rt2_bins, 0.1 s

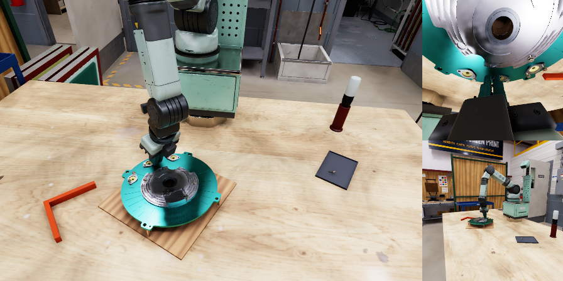R 355 -98 66, -25 -28 -93, 81 -59 -3, 8. Camera 916 107 600, -78 -6 -62, -11 99 3

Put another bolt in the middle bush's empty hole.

0 129 128 127 128 128 128 255
